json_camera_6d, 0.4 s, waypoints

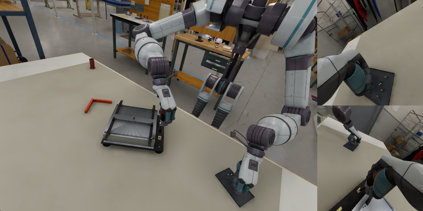R 27 65 733, -15 78 61, 37 61 -70, 22, tips 21 34 153, 33 76 154, 9 77 154. L 339 359 668, -16 81 56, 31 -49 81, 0, tips 24 -50 133, 28 -66 135, 9 -54 87. Base. Camera 652, 15 -78 -60
{"right": {"position": [0.027, 0.065, 0.733], "rotation": [0.916, -0.121, 0.383, 0.372, 0.613, -0.697], "gripper": 0.022, "thumb": [0.021, 0.034, 0.153], "index": [0.033, 0.076, 0.154], "middle": [0.009, 0.077, 0.154]}, "left": {"position": [0.339, 0.359, 0.668], "rotation": [-0.935, -0.307, 0.176, 0.314, -0.493, 0.811], "gripper": 0.000, "thumb": [0.024, -0.050, 0.133], "index": [0.028, -0.066, 0.135], "middle": [0.009, -0.054, 0.087]}, "base": [0.000, 0.000, 0.000]}

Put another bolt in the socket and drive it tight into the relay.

{"right": {"position": [0.027, 0.065, 0.733], "rotation": [0.916, -0.121, 0.383, 0.372, 0.613, -0.697], "gripper": 0.007, "thumb": [0.022, 0.059, 0.145], "index": [0.031, 0.065, 0.150], "middle": [0.009, 0.064, 0.148]}, "left": {"position": [0.341, 0.348, 0.660], "rotation": [-0.935, -0.307, 0.176, 0.314, -0.495, 0.810], "gripper": 0.000, "thumb": [0.025, -0.052, 0.132], "index": [0.028, -0.064, 0.134], "middle": [0.009, -0.055, 0.081]}, "base": [0.000, 0.000, 0.000]}
